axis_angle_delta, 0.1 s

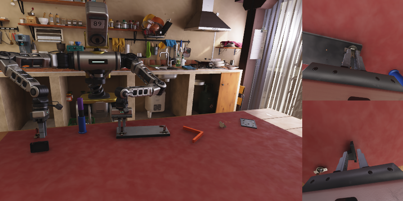R 446 -285 841, 21 0 -98, 98 1 21, 28. L 412 99 812, 3 -2 -100, -14 -99 1, 12. Base. Camera 1375 -46 1274, -91 30 -29, 30 95 3

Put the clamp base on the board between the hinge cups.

right position: 0.0 0.0 0.0
left position: 0.2 0.0 -0.3; rotation: 0.23 0.97 -0.02 2.4; gripper: 0.0
base: 0.0 0.0 0.0
